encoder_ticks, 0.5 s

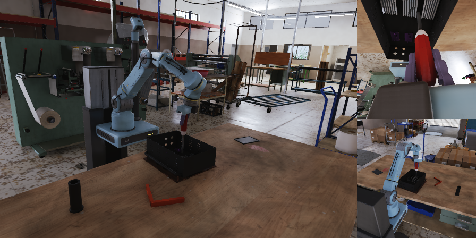R joints -1 39 0 73 -31 95 -42, 622 -1 245, -21 -5 -98, 25 -97 0, 27. Torso joints 481. Base. Camera 1338 -778 559, -67 69 -28, 70 71 4
2038,2497,2049,2881,1691,3127,1576,27,481,0,0,2048

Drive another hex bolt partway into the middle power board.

2011,2618,2042,2643,1631,3284,1519,0,482,0,0,2048
